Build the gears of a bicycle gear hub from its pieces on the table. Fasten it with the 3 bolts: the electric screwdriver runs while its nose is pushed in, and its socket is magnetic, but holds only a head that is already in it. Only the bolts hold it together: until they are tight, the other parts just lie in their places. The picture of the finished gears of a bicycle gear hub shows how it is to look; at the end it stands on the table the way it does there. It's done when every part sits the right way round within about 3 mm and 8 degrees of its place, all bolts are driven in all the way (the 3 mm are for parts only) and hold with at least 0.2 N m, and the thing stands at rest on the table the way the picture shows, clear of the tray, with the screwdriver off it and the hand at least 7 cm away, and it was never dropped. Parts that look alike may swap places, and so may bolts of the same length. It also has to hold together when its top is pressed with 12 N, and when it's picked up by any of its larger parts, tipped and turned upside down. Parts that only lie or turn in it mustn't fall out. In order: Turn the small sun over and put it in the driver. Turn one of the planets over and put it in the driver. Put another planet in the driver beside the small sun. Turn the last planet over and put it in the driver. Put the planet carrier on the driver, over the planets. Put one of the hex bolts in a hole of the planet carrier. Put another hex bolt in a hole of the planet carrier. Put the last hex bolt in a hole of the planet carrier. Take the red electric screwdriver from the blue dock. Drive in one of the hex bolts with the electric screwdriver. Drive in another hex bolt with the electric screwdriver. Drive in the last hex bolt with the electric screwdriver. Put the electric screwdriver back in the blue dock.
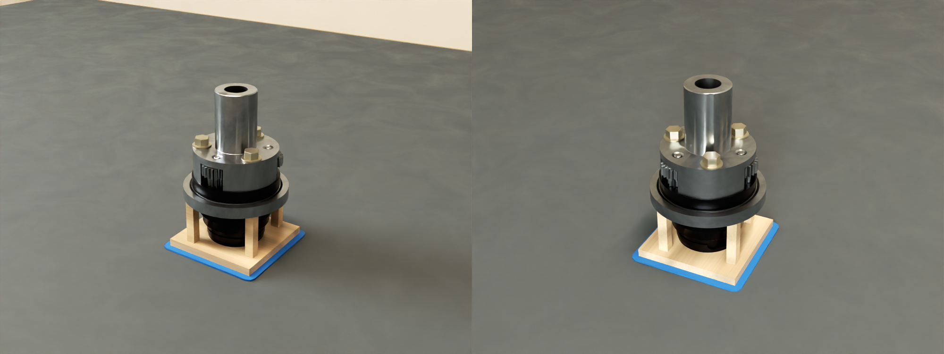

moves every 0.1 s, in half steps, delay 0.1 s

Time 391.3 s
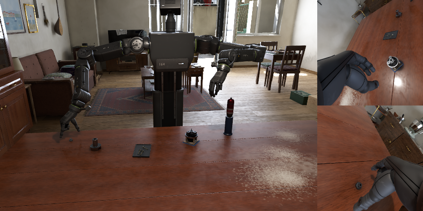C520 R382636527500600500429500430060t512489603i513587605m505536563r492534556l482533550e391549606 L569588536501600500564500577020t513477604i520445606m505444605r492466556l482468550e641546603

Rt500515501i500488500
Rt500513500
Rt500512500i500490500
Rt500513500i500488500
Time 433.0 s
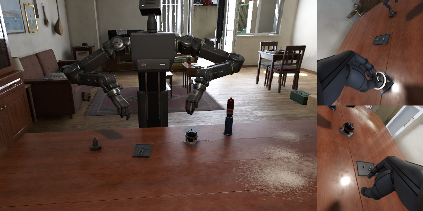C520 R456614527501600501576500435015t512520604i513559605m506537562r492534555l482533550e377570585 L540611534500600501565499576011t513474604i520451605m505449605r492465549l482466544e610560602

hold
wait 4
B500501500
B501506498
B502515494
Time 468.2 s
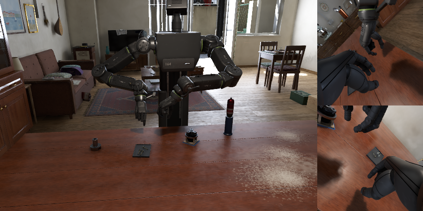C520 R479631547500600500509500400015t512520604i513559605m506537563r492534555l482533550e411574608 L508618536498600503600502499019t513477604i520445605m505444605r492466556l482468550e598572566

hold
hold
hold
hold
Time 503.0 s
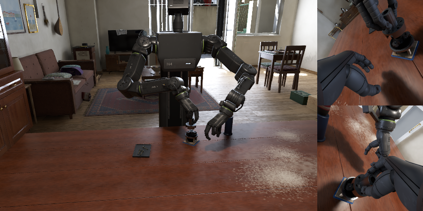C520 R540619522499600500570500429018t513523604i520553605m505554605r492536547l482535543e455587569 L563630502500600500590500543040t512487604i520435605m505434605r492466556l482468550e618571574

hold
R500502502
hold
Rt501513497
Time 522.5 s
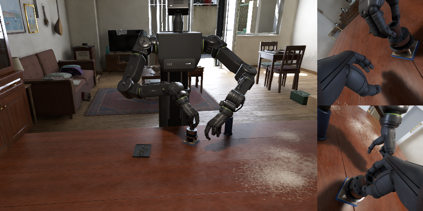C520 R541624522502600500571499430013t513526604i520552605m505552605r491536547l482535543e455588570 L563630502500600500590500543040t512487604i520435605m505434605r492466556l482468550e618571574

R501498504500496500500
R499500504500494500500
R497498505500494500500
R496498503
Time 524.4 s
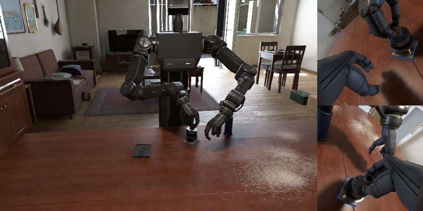C520 R541624522502600501573499431013t513526604i520552605m505551605r491536547l482535543e458593575 L563629502500600500590500543040t512487604i520435605m505434605r492466556l482468550e618571574

hold
Ri499495499
hold
hold
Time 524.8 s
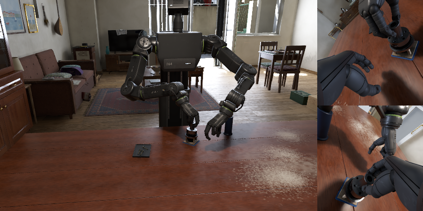C520 R541624522502600500573499431013t513526604i520552605m505552605r491536547l482535543e459594575 L563630502500600500590500543040t512487604i520435605m505434605r492466556l482468550e618571574

Ri499495498m500494497
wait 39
R498500502t501510497i499496499m500495498
Rt500504499i500498500m500498499
Rt500499500i500501500m500501500
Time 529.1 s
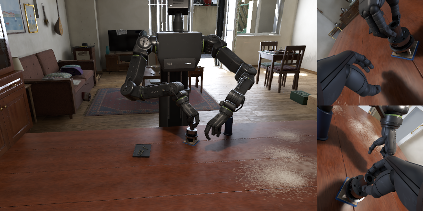C520 R541624522502600500572499431013t513526604i520552605m505552605r491536547l482535543e459594575 L563630502500600500590500543040t512487604i520435605m505434605r492466556l482468550e618571574

Rm500501500
R500500502t500498500i500502500m500502500
Rt500498500i500502500m500503500
Rt500495500i500504500m500505500
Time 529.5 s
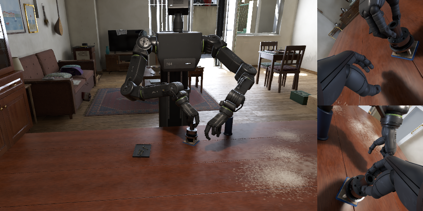C520 R540624522502600501573499431018t513524604i520554605m505553605r491536547l482535543e459594575 L563630502500600500590500543040t512487604i520435605m505434605r492466556l482468550e618571574

Rt500489500i500510500m500511500r500499504l500499503
Rt500489500i500510500m500511500l500499504
Rt500493500r500499504l500499505
Ri500503500r500499504l500499504
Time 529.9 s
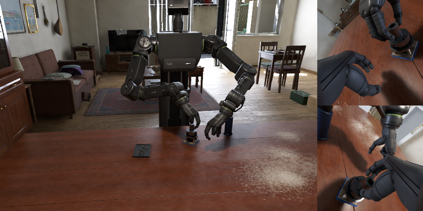C520 R541624522502600501573499431036t513515604i520563605m505563605r492535550l482534545e459594575 L563630502500600500590500543040t512487604i520435605m505434605r492466556l482468550e618571574

Rr500499504l500499503
Ri500501500
Rr500500502l500500501
hold
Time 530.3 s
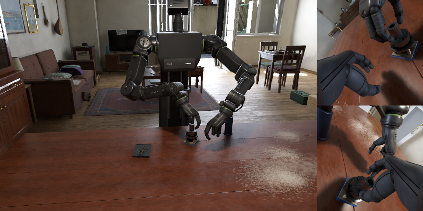C520 R541624522502600500573499431042t512512604i520566605m505566605r492534555l482533549e459594575 L563630502500600500590500543040t512487604i520435605m505434605r492466556l482468550e618571574

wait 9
R498498502
R498492502
R498486502
R498474502
R498466502
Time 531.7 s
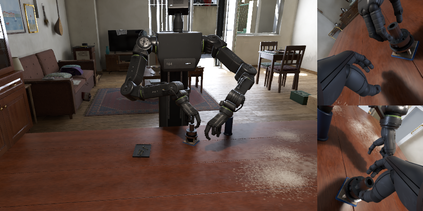C520 R540623522502600500572499431042t512512604i520566605m505566605r492534555l482533550e459594575 L563630502500600500590500543040t512487604i520435605m505434605r492466556l482468550e618571574

R498458500
R495454497e494476475
R493458493e487468470
R488466490
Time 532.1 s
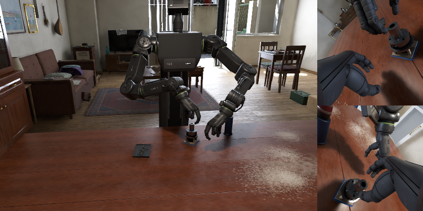C520 R540616521502600500572499431042t512512604i520567605m505566605r492534555l482533550e458590572 L563630502500600500590500543040t512487604i520435605m505434605r492466556l482468550e618571574

R488476490e484470476
R488484492
hold
hold
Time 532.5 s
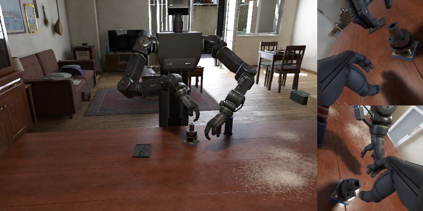C520 R538613520502600500573499431042t512512604i520567605m505566605r492534555l482533550e456587569 L563630502500600500590500543040t512487604i520435605m505434605r492466556l482468550e618571574

R498498500
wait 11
R500498502
hold
hold
hold
hold
hold
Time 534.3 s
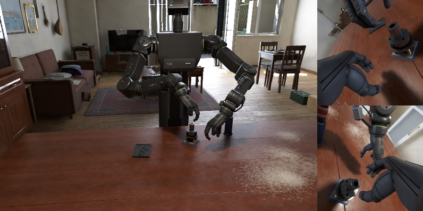C520 R538613519502600500572499431042t512512604i520567605m505566605r492534555l482533550e455586569 L563630502500600500590500543040t512487604i520435605m505434605r492466556l482468550e618571574

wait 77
R498494502e496490490
R496490501
R483484497500498500500e477470484
R468482491t500502500i500498500m500498500
R445488485500496502500t500508500i500492500m500493500
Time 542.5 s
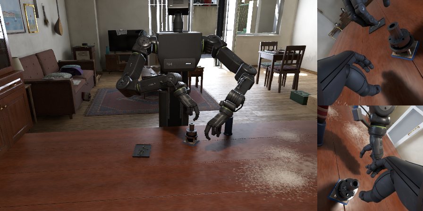C520 R538611519502600500573499431042t512512604i520567605m505566605r492534555l482533550e454585567 L563630502500600500590500543040t512487604i520435605m505434605r492466556l482468550e618571574

R423498477500494502500t500512500i500488500m500489500
R406514471502492502500t500511500i500489500m500489500
R395530467502490502500t500502500i499499500m500499500
R393540467500490502500t501511497i499495498m500495498r500500498l500500499
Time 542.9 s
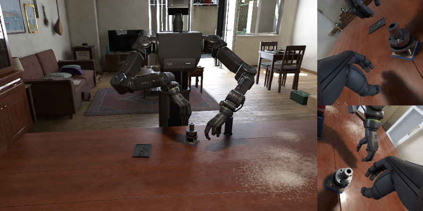C520 R527611516501600501575500434021t513522604i520556605m505556605r492534555l482533550e445580568 L563630502500600500590500543040t512487604i520435605m505434605r492466556l482468550e618571574

R393546467500490502500t502521493i498489497m500490496l500500498
R391548470500490502500t503527489i498485496m499486495r500500497
R391548470500490502500l501500498
R389546468501490504500t501509497m500495499r500500498l501501498
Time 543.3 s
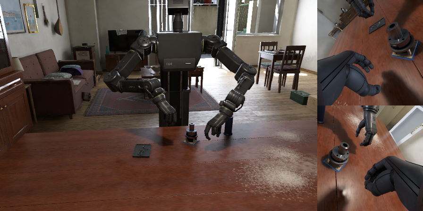C520 R510618510500600502578501438000t514540599i519547603m505547601r492534553l482533548e436578573 L563630502500600500590500543040t512487604i520435605m505434605r492466556l482468550e618571574

R387546468501490504500t499484506i501506502m501508504r500500502l500500501
R389544468501490504500r500500504l500500502
R395542465500492502500
R408540469498492502500l500500502
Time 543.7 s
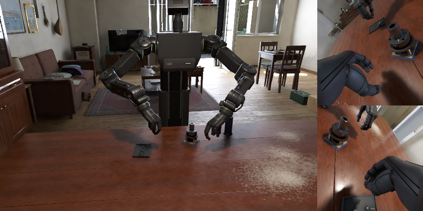C520 R492626505499600502582502443006t513532603i519551605m505550604r492534554l482533548e430576576 L563629502500600500590500543040t512487604i520435605m505434605r492466556l482468550e618571574

R425540474498494502500
R447534485
R468524491
R483514497
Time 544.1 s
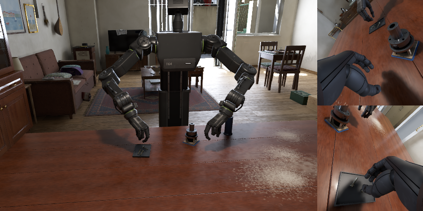C520 R478633500498600502584503446014t513526604i519553605m505553605r492534556l482533550e429576577 L563630502500600500590500543040t512487604i520435605m505434605r492466556l482468550e618571574

hold
hold
hold
hold
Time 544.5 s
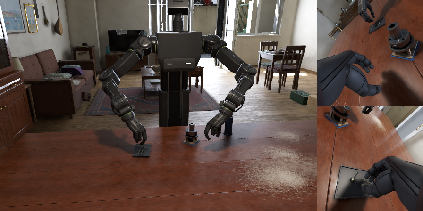C520 R476635499498600502584503446014t513526604i519553605m505553605r492534556l482533550e429576577 L563629502500600500590500543040t512487604i520435605m505434605r492466556l482468550e618571574

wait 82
Rt500501500i500498500m500499500
R503500504t500504499i500498499r500500499
R506504509500502500500t501512496i499494498m500495498r500500498l500500498
R511510514500506500500t502519493i499491497m499491496r500500497
R514518520500510500500t502516494l500500498
R516522524500512500500t501509496r500500498l500500498
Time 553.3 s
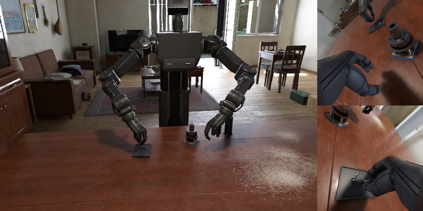C520 R477635500498600502584503445000t514537601i519547604m505548603r492534554l482533549e429577578 L563630502500600500590500543040t512487604i520435605m505434605r492466556l482468550e618571574

R517526526500512500500t499488505i501505502m501506504r500500502l500500502e494508511
R514526524500510500500r500500502l500499502
R511524518t499489504m501505503
R506520511i500501500r500500501l500500501
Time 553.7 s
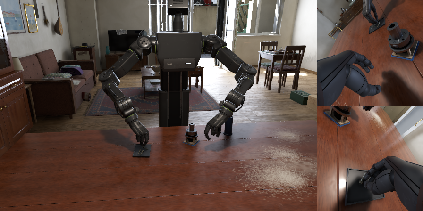C520 R479640504498600502580503440005t513532603i520550605m505549605r492534554l482533549e428578580 L563630502500600500590500543040t512487604i520435605m505434605r492466556l482468550e618571574

R503514508500502500500
R503508504
R503504504
hold
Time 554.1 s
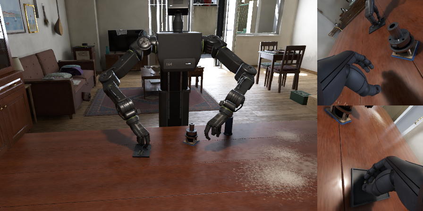C520 R480642505498600502579503438010t513528605i520551605m506551606r492534555l482533550e428579580 L563629502500600500590500543040t512487604i520435605m505434605r492466556l482468550e618571574

hold
R500498502
hold
hold
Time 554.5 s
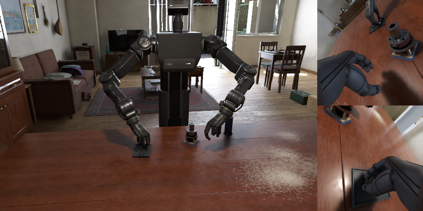C520 R480643505498600502579503438010t513528605i520551605m506551606r492534555l482533550e428579581 L563629502500600500590500543040t512487604i520435605m505434605r492466556l482468550e618571574

hold
hold
R500498500500498500500
hold
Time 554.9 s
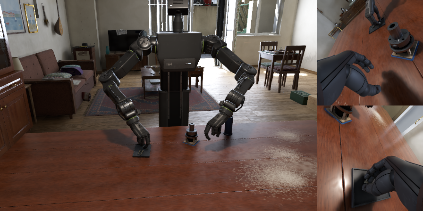C520 R480643505498600502579503438010t513528605i520551605m506551606r492534555l482533550e428579580 L563629502500600500590500543040t512487604i520435605m505434605r492466556l482468550e618571574

R500498500
hold
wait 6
R500502502
R498508502498502500500
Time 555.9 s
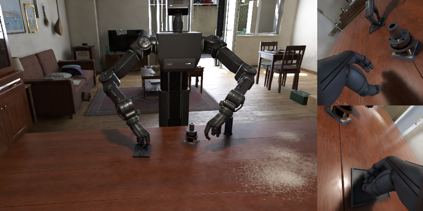C520 R480643505498600502579503439010t513528605i520551605m506551606r492534555l482533550e429579580 L563629502500600500590500543040t512487604i520435605m505434605r492466556l482468550e618571574

hold
hold
Rm500501500
R500502502
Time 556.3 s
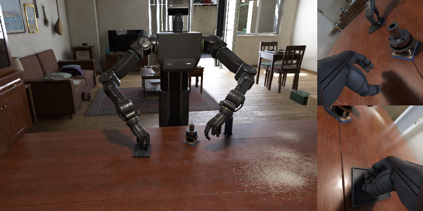C520 R480643505498600502579503438010t513528605i520551605m506550605r492534555l482533550e429579581 L563629502500600500590500543040t512487604i520435605m505434605r492466556l482468550e618571574

hold
hold
Ri500501501
hold
hold
Rm500502500
hold
Ri500502500
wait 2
Rt500506500i500496501m500496501
hold
Rt500506500i500495500m500495500
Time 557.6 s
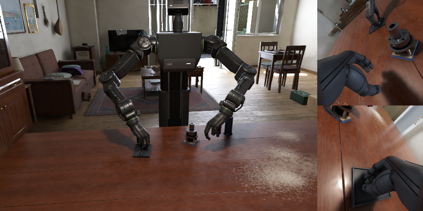C520 R480643505498600501579503438009t513529605i520550605m505551605r492534555l482533550e429580581 L563629502500600500590500543040t512487604i520435605m505434605r492466556l482468550e618571574

Rt500500499i500493499m500494499
Rm500494499
Rt500505499i500497499m500499500
Rt500508498m500500499r500500499l500500499
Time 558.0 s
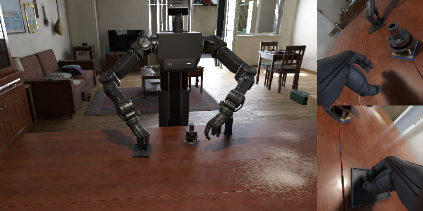C520 R480643505498600501579503438003t513530605i520545606m505545606r492534555l482533550e429580580 L563629502500600500590500543040t512487604i520435605m505434605r492466556l482468550e618571574

Ri499499499r500500498l500500498
R498504502
Rt501506499r500500498
Rl500501499
